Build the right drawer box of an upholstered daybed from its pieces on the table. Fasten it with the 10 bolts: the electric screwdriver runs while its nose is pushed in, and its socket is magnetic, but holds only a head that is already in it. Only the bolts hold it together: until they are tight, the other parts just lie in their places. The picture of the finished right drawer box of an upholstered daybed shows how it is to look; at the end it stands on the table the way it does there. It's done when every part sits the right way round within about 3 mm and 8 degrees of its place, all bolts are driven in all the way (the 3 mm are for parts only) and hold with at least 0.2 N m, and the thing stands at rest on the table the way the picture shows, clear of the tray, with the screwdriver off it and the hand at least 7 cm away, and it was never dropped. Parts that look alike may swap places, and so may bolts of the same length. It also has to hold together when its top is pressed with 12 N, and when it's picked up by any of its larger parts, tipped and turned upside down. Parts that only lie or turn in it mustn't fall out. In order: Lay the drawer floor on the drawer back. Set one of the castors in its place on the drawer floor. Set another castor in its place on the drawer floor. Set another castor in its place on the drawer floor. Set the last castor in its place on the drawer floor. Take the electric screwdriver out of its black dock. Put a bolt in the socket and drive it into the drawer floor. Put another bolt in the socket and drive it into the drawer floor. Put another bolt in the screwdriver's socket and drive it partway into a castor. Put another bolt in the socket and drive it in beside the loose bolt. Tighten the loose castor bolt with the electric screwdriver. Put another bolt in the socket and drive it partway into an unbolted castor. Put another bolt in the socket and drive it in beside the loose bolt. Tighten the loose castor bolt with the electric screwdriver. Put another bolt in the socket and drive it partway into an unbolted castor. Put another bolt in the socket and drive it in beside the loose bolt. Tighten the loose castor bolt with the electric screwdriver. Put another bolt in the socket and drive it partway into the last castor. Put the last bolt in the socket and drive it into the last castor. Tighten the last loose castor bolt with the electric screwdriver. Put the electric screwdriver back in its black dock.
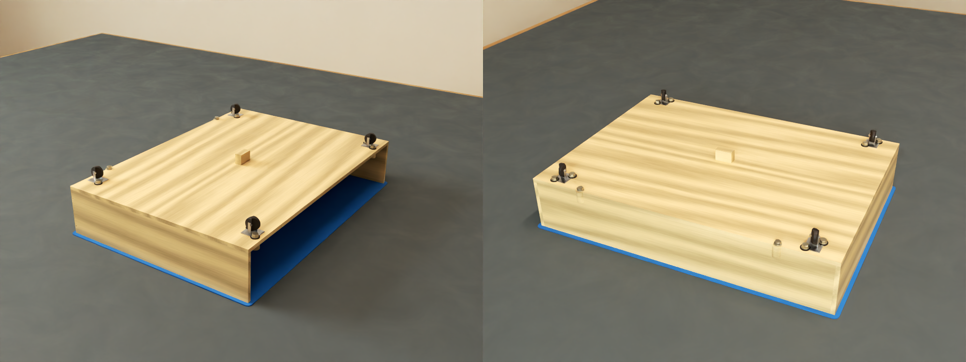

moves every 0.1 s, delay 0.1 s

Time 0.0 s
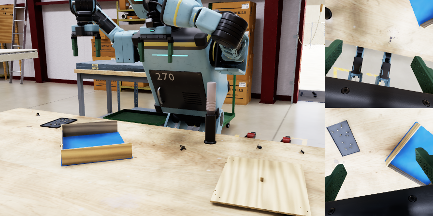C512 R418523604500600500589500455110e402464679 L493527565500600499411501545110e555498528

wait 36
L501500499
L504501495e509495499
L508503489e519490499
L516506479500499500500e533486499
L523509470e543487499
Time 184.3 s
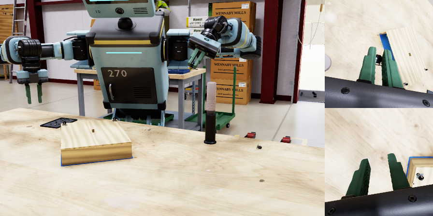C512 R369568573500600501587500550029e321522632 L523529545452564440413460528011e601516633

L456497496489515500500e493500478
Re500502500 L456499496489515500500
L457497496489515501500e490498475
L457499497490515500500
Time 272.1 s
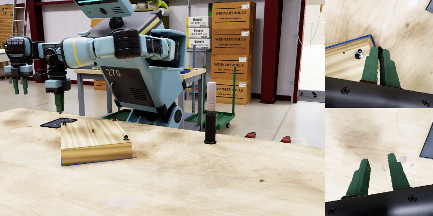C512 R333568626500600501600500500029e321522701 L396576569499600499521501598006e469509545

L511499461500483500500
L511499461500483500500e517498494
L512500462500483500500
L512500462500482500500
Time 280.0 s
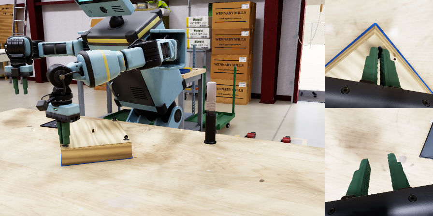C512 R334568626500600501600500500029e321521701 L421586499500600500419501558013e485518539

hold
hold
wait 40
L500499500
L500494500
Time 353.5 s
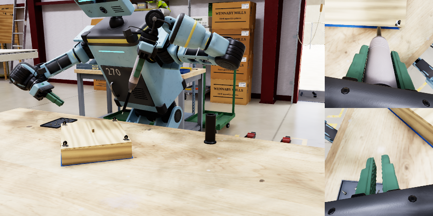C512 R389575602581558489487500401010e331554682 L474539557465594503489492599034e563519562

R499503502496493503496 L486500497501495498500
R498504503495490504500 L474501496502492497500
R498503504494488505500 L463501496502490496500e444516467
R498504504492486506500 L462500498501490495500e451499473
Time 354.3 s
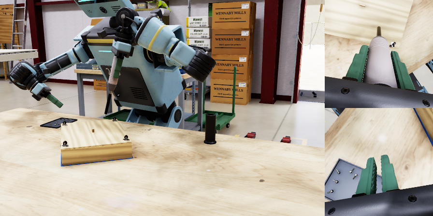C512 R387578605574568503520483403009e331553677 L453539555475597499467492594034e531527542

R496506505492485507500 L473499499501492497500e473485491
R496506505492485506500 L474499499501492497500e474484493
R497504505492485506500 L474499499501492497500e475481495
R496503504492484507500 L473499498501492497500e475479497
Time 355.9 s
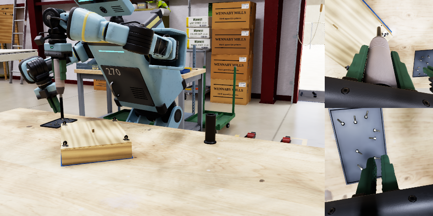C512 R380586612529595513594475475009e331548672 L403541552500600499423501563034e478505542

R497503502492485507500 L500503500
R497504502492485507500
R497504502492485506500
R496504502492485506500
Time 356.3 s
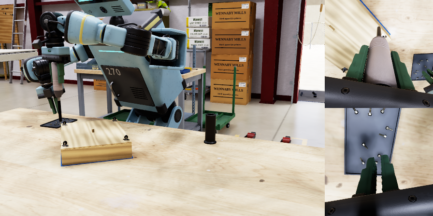C512 R378588612517598506599483501009e330547673 L402544551500600498422501562034e476506543

R496504502492485506500
R496506502492485506500
R496510502492485506500
R498513502495490504500
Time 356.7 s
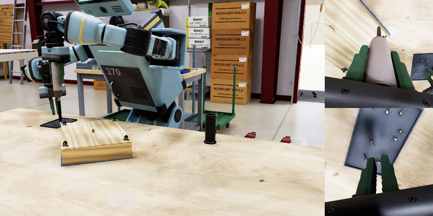C512 R376590613507600497596494526009e329547677 L402544551500600498422501562034e476506543

R500515501497495502500
R500511500e500501502
R500504500
hold
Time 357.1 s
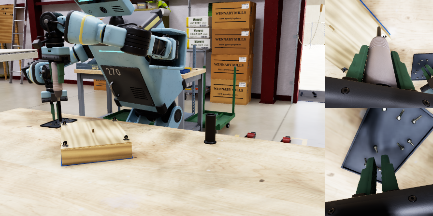C512 R376596613504600492593499536009e329548680 L402544551500600498422501562034e476506543

hold
hold
hold
hold
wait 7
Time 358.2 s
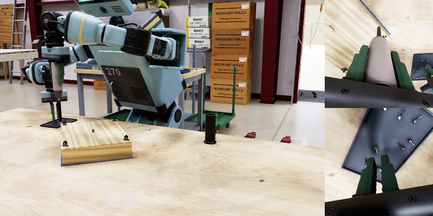C512 R376596613504600492594499535009e329548680 L402544551500600498422501562034e476506543

hold
hold
hold
hold
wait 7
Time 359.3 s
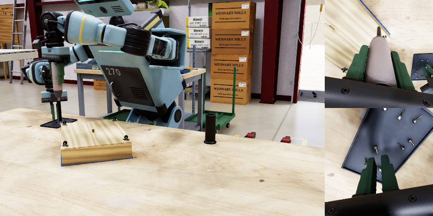C512 R376596613504600492594499535009e329548680 L402544551500600498422501562034e476506543

hold
hold
hold
hold
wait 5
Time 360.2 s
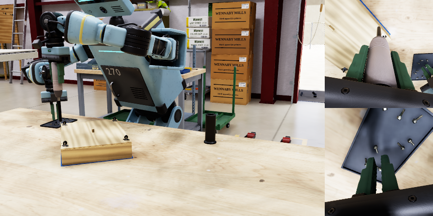C512 R376596613504600492594499535009e329548680 L402544551500600498422501562034e476506543

hold
hold
hold
hold
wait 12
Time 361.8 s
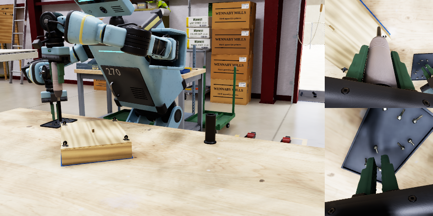C512 R376596613504600492594499535009e329548680 L402544551500600498422501562034e476506543

hold
hold
hold
hold
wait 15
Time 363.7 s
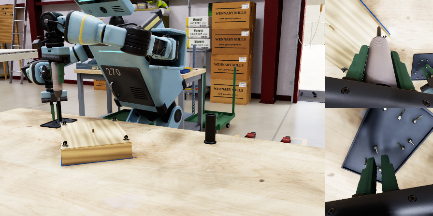C512 R376596613504600492594499535009e329548680 L402544551500600498422501562034e476506543

hold
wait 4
L500501502
L500503503
L500504503
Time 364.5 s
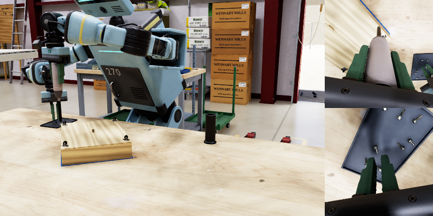C512 R376596613504600492594499535009e329548680 L402545552500600498422501562034e476506543

R500501500 L500504502
R499503501 L500504501
R499506502 L500503500
R499508502 L500501500
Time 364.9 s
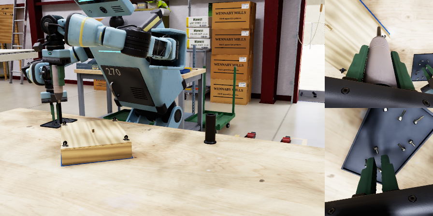C512 R376597614504600492594499535009e329548680 L402547553500600498422501562034e476508543

R499509501 L500501500
R500508501 L500501501
R500506500 L500501501
R500503500
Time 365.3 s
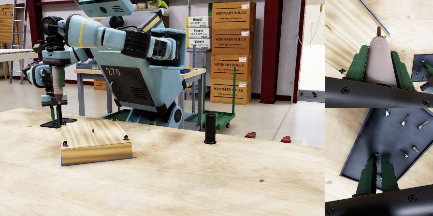C512 R375600614504600492594499535009e329550681 L402548553500600498422501562034e476508542

hold
R500501500500500500491
hold
hold
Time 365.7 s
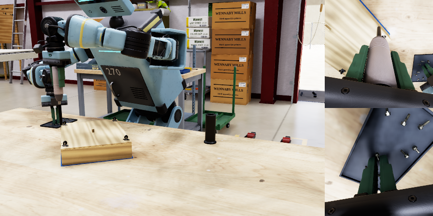C512 R375601614503600492594500535002e329550681 L402548553500600498422501562034e476508542

hold
hold
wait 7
L500501499
hold
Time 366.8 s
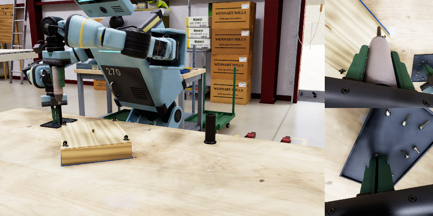C512 R375601614503600492594500535002e329550681 L402548553500600498422501562034e476508542

hold
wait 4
L500500500e501497500
L500502500
hold
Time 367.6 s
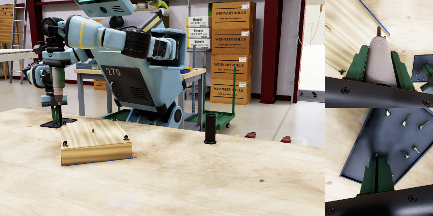C512 R375601614503600492594500535002e329550681 L402549553500600498422501562034e477508542

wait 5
L500500500
L500498500
L500498499
L501498499
L501500499
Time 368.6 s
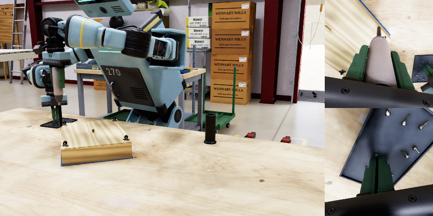C512 R375601614503600492594500535002e329550681 L402549552500600499422501562034e477508542

L500501500
L500501500
hold
hold
hold
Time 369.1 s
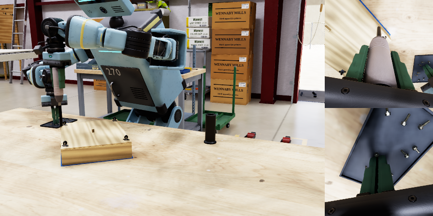C512 R375601614503600492594500535002e329550681 L402549553500600499422501562034e477508542

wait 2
R500499500
R501493500501501500500 L500502500
R502484500502503499500 L500504500
R504477498504507497500 L500505500
R506476497506511495500
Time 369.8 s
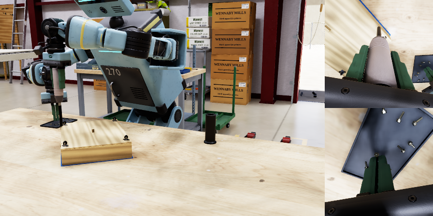C512 R376596614505600494595498532002e329549680 L402549553500600498422501562034e477509542

R507483496507513494500
R508491496508515494500 L500504500
R507494496508516494500
R508495495508515494500
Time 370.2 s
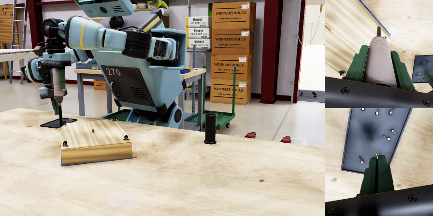C512 R379589613513599503599487510002e330548674 L402550553500600498422501562034e477509542

R508496495508515494500
R508496495508515493500
R508496495508515493500e503500494
R509497495508515494500
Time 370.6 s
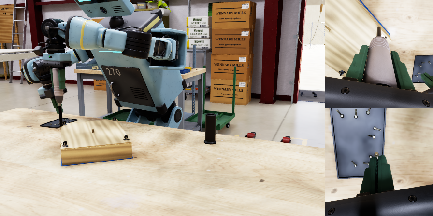C512 R383587611525596511596477485002e332549670 L402550553500600498422501562034e477509542

R508496495508516494500
R508496495508516493500
R508495495508515493500
R508495495508515494500 L500504500
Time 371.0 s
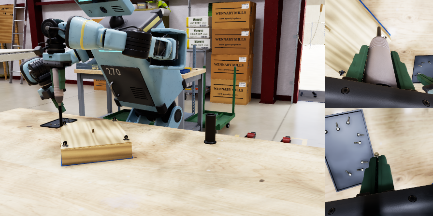C512 R387585608537592515587472459002e333550668 L402550553500600498422501562034e477509542

R508496494508515494500
R509496493508515494500
R509495493508516494500
R508495494508516494500
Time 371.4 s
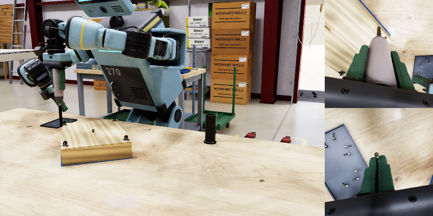C512 R391583606549586516572471437002e335552666 L402550553500600498422501562034e477509542

R508496494508515493500
R508496493507515493500
R508495493507516494500
R508495494508516494500
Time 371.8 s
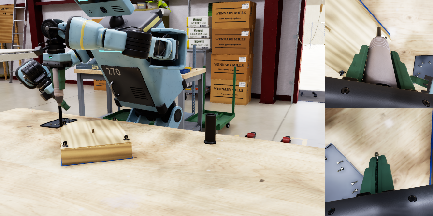C512 R395581603561578513551473418002e336554666 L402550553500600498422501562034e477509542

R507495494508515493500 L500503499
R507495493508515493500 L500504499
R507495493508515494500
R508495493508515494500e499502504
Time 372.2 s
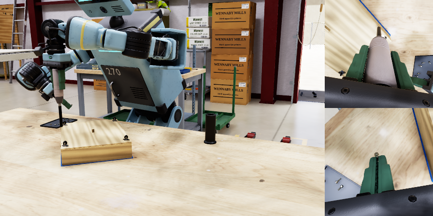C512 R398578600571570506528481406002e337556668 L402550553500600499422501562034e477509542

R507496493508516494500
R507495492508516493500
R507494492508515493500
R506495492507514494500
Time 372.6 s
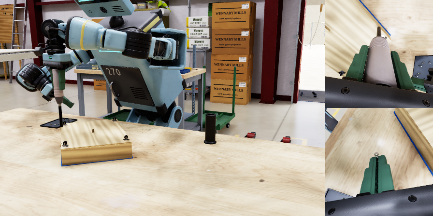C512 R401576597578563497503491400002e337558670 L402550553500600499422501562034e477509542

R505496494506512495500 L500504499
R504497496504509496500
hold
hold
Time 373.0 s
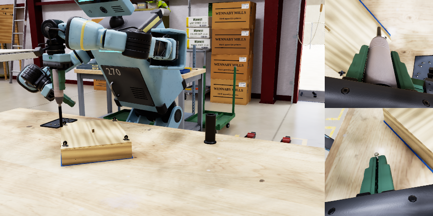C512 R404574594581558489487500401002e337559672 L402550552500600499422501562034e477509542

hold
R499501499501500500500
hold
R500500500
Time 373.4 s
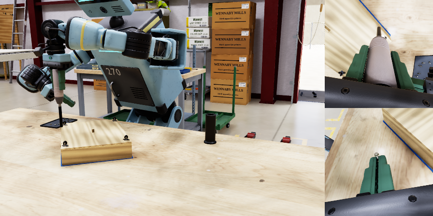C512 R403574594581558489486500401002e337559672 L402550552500600499422501562034e477509542

hold
hold
hold
hold
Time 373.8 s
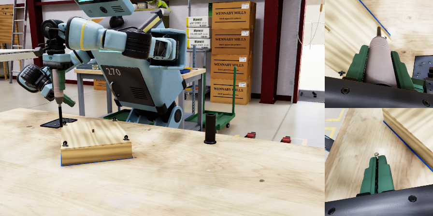C512 R403574594581558489487500401002e337559672 L402550552500600499422501562034e477509542

hold
hold
hold
hold
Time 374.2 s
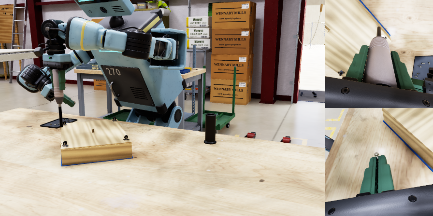C512 R403574594581558489487500401002e337559672 L402550552500600499421501562034e477509542

hold
L500493500
L499471500
L502459507499500502500e503469504
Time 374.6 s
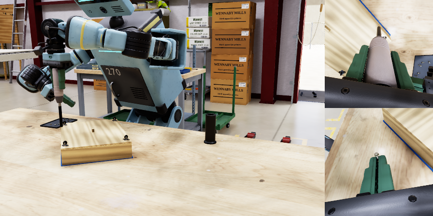C512 R403574594581558489487500401002e337559672 L402548552501600499422501562034e477509542

Re499498500 L509466523500500506500e515471500
L515479535501500509500
L520488542502500510500
L520485545502500512500
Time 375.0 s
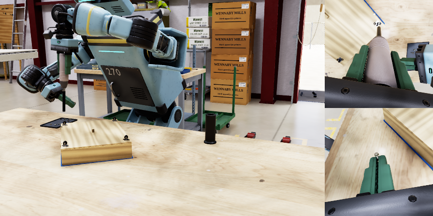C512 R404574594581558489487500401002e337559672 L406535563490599499422493562034e482500542

L521490546502500511500e522496496
L520490546502500511500
L519490545502500511500e511500498
L514495536502500509500
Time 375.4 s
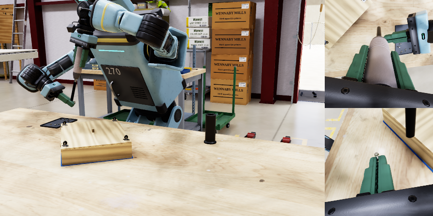C512 R403574594581558489487500401002e337558672 L415531583473596501425478562034e491498540

L506503522502500505500
L500506510501500502500
hold
L500500501
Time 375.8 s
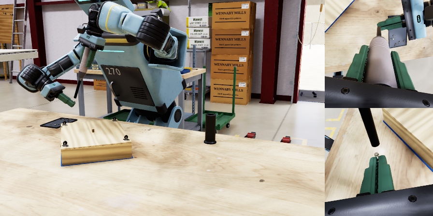C512 R403574594581558489487500401002e337559672 L418532592466594502426472562034e492499540

hold
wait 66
R500498500
R501495499
R501492498
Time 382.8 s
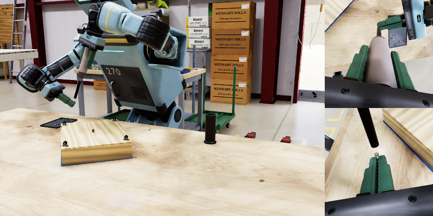C512 R403574594581558489487500401002e337559672 L418532592466594502426472562034e492499540

R502492499
R502493500
R502494500
R501496500 L500499500499503501500
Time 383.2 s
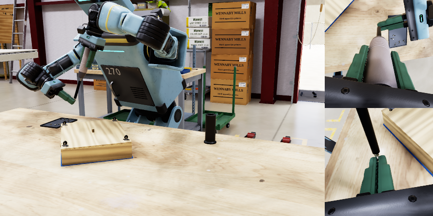C512 R404571594581558489487500401002e336557671 L418532592466594502426472562034e492499540

R501498500 L500499499497510501500
L500500499494516501500
L499501500493517501500
R500499500 L499500500494517502500
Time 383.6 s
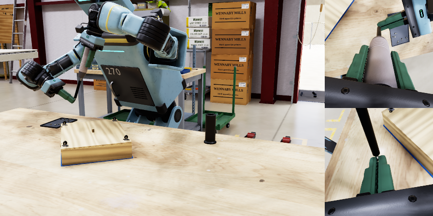C512 R404570594581558489486500401002e336557670 L418532592466594503436475573034e492500540

L500500499494518502500
L500500499493518501500
L500500500493517501500
L500500500494517501500
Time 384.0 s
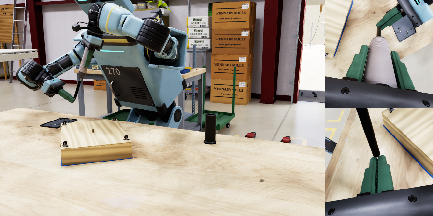C512 R404570594581558489486500401001e336557670 L418532592466594503459482589034e492502540

L500500500494517501500
L499500500494517501500
L499500500493517501500e501500500
Re500501499 L500500500494517501500
